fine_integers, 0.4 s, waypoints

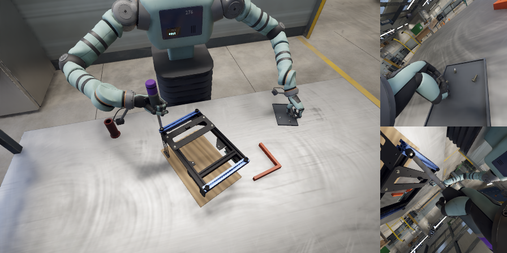R 528 -132 270, 70 70 -16, -72 67 -19, 0, tips 31 55 86, 16 28 61, 4 27 61. L 447 476 -1, 17 -7 -98, -88 -45 -12, 0, tips 15 -34 89, 16 -46 91, 6 -37 56. Base. Camera 993 -133 744, -63 10 -77, 20 98 -4
52792,-13204,27037,-8256,15489,4353,0,3051,5471,8566,1630,2850,6129,429,2726,6089,44703,47642,-57,-26370,16301,-2878,0,1494,-3425,8876,1579,-4561,9054,573,-3721,5585,0,0,0

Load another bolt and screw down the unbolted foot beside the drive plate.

52819,-13146,27076,-8286,15534,4338,0,2831,5820,8383,1830,3762,4441,410,3949,4519,44713,47728,865,-26384,16295,-2865,0,1500,-3531,8870,1616,-4298,8940,571,-3735,5617,2,-4,-3
